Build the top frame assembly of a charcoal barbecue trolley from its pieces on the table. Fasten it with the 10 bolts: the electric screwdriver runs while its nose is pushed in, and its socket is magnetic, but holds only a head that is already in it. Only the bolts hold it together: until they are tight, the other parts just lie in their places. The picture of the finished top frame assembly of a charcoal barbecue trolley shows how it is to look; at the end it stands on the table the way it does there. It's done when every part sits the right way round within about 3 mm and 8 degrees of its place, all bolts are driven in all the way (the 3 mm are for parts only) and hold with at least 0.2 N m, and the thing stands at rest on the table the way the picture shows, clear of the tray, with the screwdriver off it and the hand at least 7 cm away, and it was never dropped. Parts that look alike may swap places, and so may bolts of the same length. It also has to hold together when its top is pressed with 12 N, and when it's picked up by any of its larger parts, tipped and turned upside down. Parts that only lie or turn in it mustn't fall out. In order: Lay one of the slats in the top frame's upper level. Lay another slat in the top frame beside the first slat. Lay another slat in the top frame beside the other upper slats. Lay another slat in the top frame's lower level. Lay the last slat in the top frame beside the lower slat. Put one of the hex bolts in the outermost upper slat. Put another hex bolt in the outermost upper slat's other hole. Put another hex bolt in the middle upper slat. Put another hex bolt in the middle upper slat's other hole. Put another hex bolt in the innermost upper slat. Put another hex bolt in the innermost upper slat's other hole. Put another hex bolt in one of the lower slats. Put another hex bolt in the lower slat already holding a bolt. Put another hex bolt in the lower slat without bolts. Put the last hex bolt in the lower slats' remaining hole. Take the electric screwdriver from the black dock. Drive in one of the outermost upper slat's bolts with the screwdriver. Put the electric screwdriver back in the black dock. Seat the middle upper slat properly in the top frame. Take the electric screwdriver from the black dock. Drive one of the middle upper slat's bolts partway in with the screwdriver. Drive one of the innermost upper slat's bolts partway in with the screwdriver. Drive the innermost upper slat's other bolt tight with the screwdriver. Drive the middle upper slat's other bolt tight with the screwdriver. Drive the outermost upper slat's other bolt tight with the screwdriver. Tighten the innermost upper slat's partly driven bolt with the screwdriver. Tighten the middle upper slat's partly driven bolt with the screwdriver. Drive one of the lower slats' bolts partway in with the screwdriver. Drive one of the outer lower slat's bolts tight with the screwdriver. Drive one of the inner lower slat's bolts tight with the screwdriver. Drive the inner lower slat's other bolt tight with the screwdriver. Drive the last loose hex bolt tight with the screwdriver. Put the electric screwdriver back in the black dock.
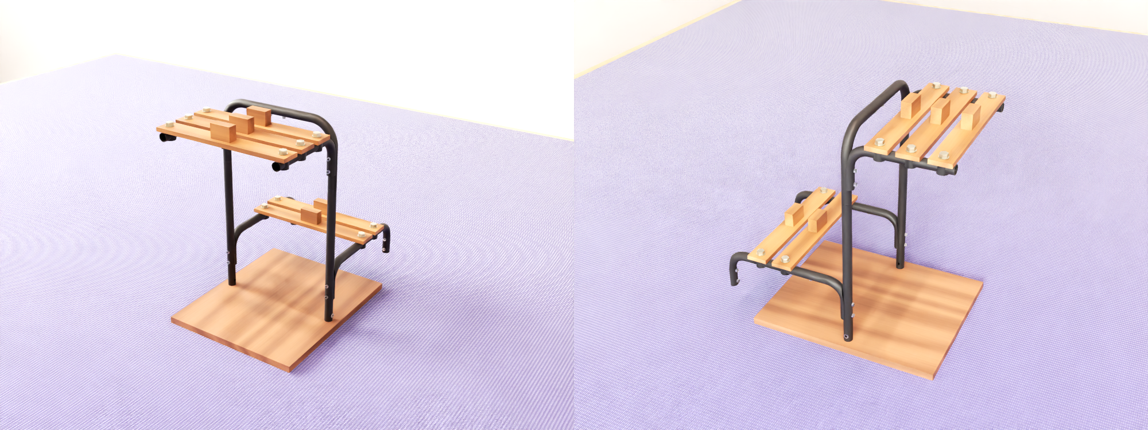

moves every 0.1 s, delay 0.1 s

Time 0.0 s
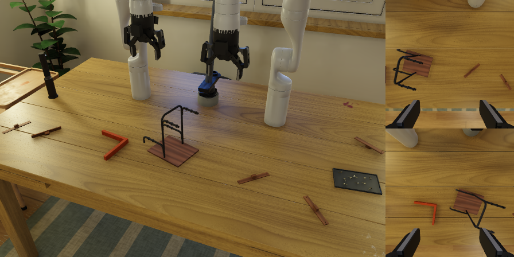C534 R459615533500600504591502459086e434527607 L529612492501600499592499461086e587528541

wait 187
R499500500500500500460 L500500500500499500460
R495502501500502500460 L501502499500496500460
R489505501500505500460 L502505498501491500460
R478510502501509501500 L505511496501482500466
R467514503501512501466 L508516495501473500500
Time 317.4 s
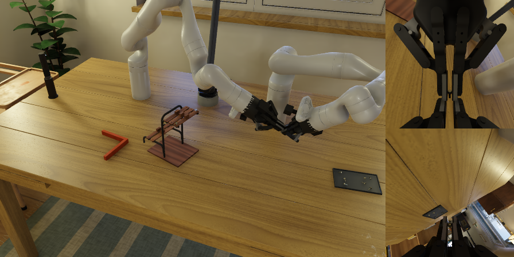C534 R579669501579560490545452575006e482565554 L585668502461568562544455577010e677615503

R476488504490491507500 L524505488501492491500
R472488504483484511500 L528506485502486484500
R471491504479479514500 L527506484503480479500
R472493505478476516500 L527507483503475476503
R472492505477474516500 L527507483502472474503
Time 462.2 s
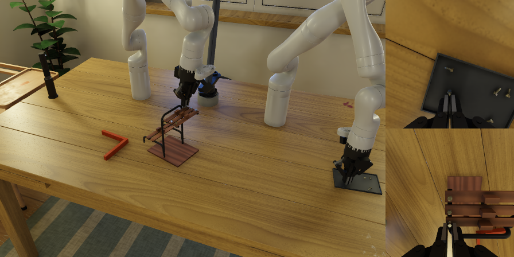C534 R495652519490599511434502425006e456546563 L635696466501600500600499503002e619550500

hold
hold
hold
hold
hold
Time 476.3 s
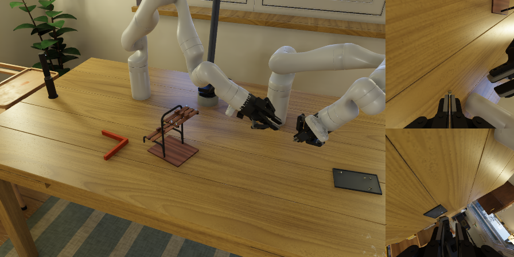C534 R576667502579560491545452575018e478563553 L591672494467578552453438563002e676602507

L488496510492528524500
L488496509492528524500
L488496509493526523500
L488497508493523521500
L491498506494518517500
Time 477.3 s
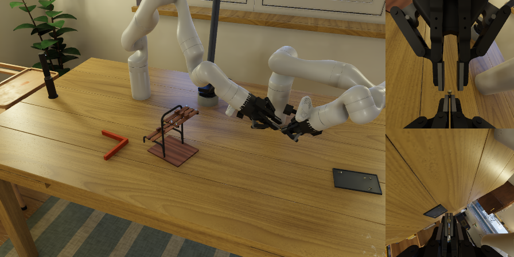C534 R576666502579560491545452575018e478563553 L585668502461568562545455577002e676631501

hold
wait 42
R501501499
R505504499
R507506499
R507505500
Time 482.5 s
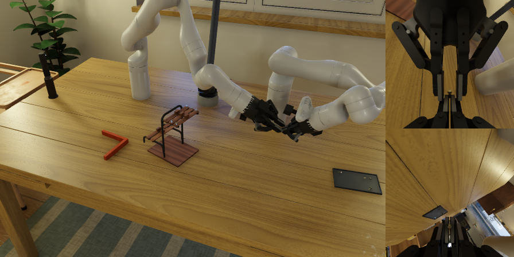C534 R579669501579560491545452575018e480566552 L585668502461568562544455577002e677631501

hold
hold
hold
hold
R500500500500500500482
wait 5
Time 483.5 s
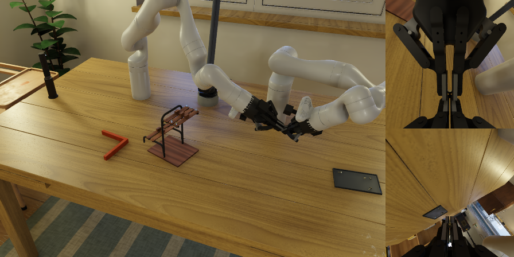C534 R579669501579560491545452575006e480565552 L585668502461568562544455577002e677631501

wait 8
L500500500500500500514
L500500500500500500504
hold
hold
hold
hold
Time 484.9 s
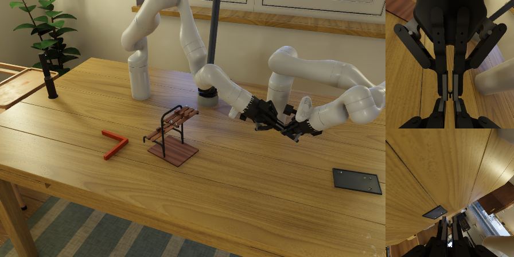C534 R579669501579560491545452575006e480565552 L585668502461568562544455577010e677631501

hold
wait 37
R499499500 L501500499
R496496500 L506500497
R490493500499499501500 L512501495500499499500
R481489501495496503500 L521504491499497496500
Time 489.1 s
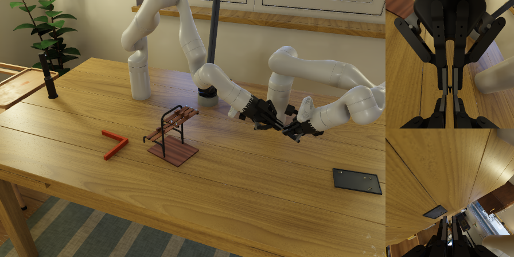C534 R577668501579560491545452575006e480565552 L587668502461568562544455577010e677631501

R473486501490491506500e492481514 L529506486498495492500e509480513
R470484499484486510500 L537508483497490487500e511463520
R469486499481482513500 L540509481495486482500
R469487499480479514500 L543510480493483480500
R467486498479477515500 L545510479492481479500
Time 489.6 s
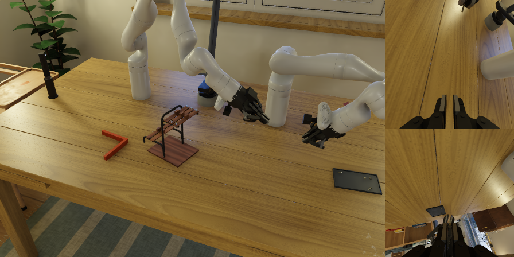C534 R565661501573568491534476591006e475556559 L601672495466577554524452584010e682619510

R466485498479474515500 L547511478491479479500
R464484498480472516500 L549512477489478479500
R461485496481471516500 L550513476488476480500
R461485496482469515500 L550512476487475482500
R461486497483468515500 L549512476486475484500e507487532
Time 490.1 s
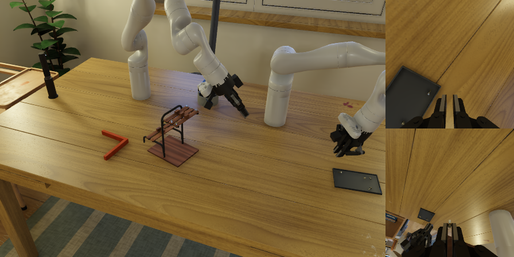C534 R546652500556582493488517598006e472548567 L625679483482594529472467590010e686604524

R461487497484468515500 L548511477485475486500
R462488497486467514500 L540513481487479488500
R463492498488466513500 L527517487490486492500
R464493498490467513500 L514520492494492496500
R465494498492468512500 L506518497497496498500
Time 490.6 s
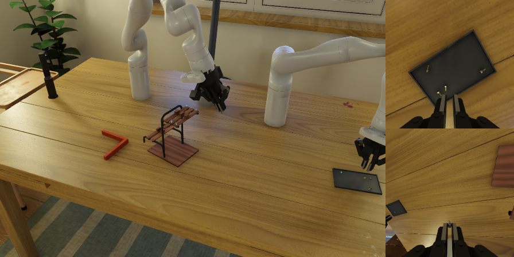C534 R526646499537593496430531565006e467546568 L647687471498600504434496575010e688600537

R466495497494468511500 L501513498
R467498497495469511500 L499508499
R469500498496470510500
R469500498498471509500e492504490 L499500500
R469500498499471509500e488505487
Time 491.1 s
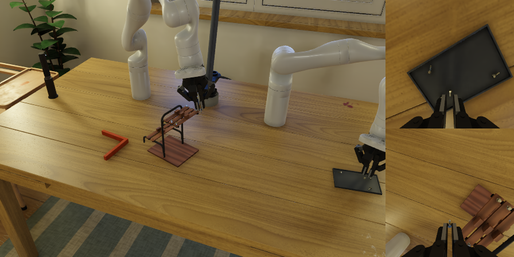C534 R509644498519598501402519511006e465547565 L648693470500600501432499573010e690603537

R471500498500471509500
R470499498501470509500e487506487
R467499498503468509500e479508482
R466500498504468508500e476510480
R467501498505469508500e477512480
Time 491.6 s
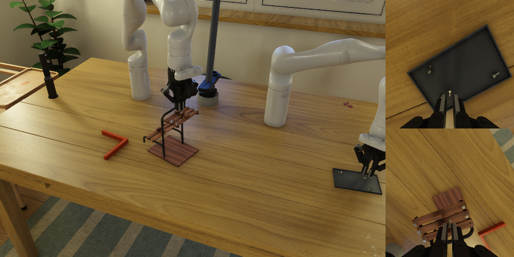C534 R489643498499600508413503451006e457550558 L648693470500600501432499573010e690603537

R473505498504475506500
R481512500503484504500
R490515502502492502500
R495514502501497501500
R498507501
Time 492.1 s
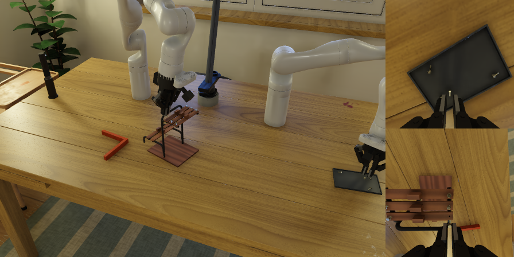C534 R479647498488599511433500425006e450553552 L648693470500600501432499573010e690603537

hold
R500500500
hold
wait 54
R501501500 L498500498
R501502500501500499500 L495501495
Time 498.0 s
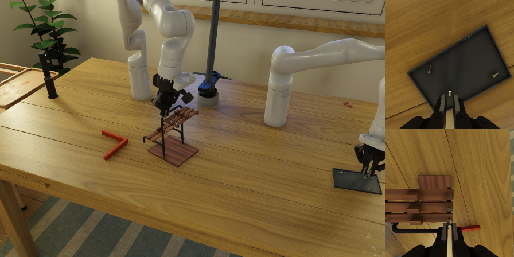C534 R478649498488599511434500425006e450553552 L648693470500600501432499573010e690603537

R501503500 L493502493
L493503493
L495504495
L498505498
L500505500
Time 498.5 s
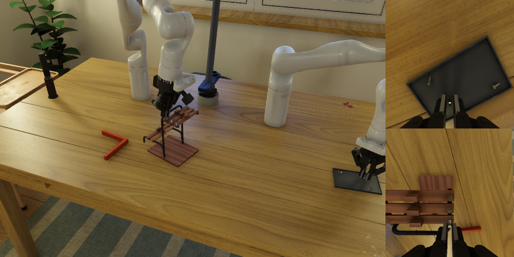C534 R478650498489599512434501425006e450554551 L645695468500600502432499573010e689604533

L500504500
hold
L500501500
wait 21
L500500500500500500490
R500502500
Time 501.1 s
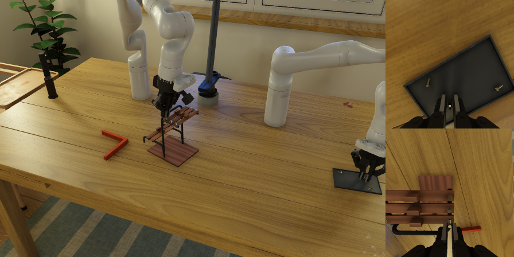C534 R478650498489599512434501425006e450554551 L645696467500600501432499573010e689605533

R500504500501500500500
hold
L500500500500499500500
L500499500500496500500
L499498500500493500500
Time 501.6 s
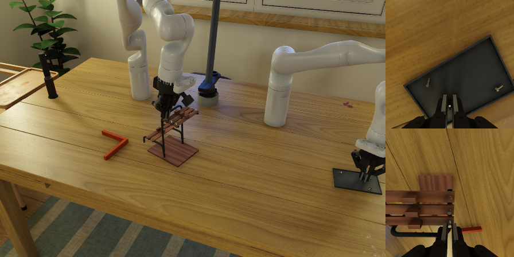C534 R478651498489599513434502425006e450555550 L645696467500600501431499572006e689605533

L498498500500489500500e500500501
L498499500500486500500
L498500499500485500500
L498500499500486500500
L498501500500488500500
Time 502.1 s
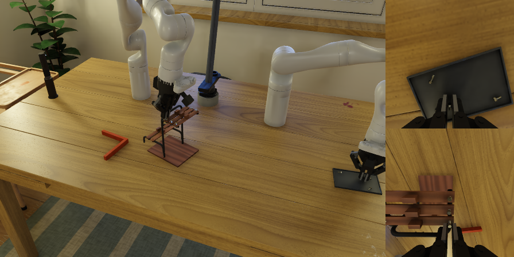C534 R478651498489599513434502425006e450555551 L644695467500600501418499557006e688604532

L498502500500492500500
L499502500500496500500
L500501500500498500514
L500500500500499500505
hold
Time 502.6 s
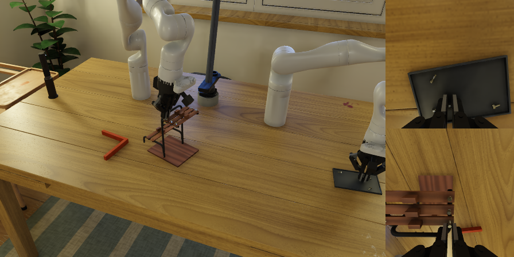C534 R478651498489599513434502425006e450555551 L644696466500600501411499545010e688603532

hold
hold
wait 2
L502499504
L504498508
L506499511
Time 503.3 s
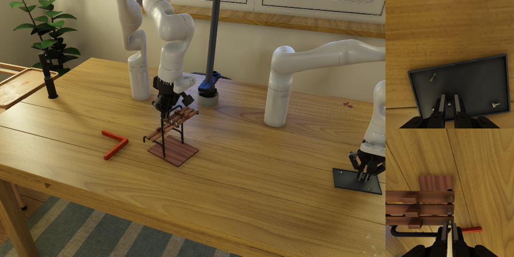C534 R478651498489599513434502425006e450555551 L644696467499600501411499545011e688603532

L505500511
L504500508
hold
hold
hold
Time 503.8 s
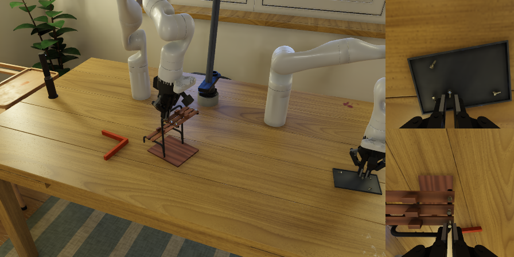C534 R478651498489599513434502425006e450555551 L646696471500600501411499545011e689602537

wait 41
R500503500500500501500 L500501501
R500504500501500501500 L500501501500499500500
L500502501
R500501500 L500503500500499500500
hold
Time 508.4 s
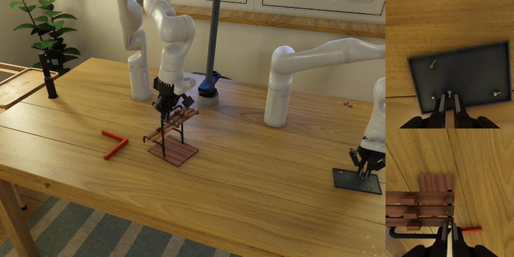C534 R478652498488598513434502425006e450556550 L646696471499600501410499544011e689602537

hold
hold
hold
hold
hold
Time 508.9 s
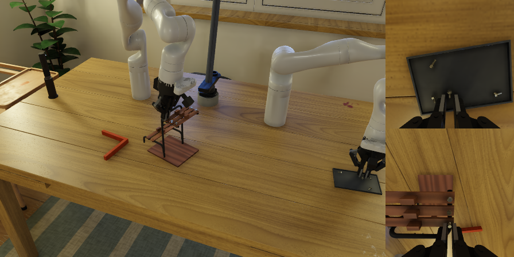C534 R478652498488598513434502425006e450556550 L646696471499600501410499543011e689603537

hold
hold
hold
hold
hold
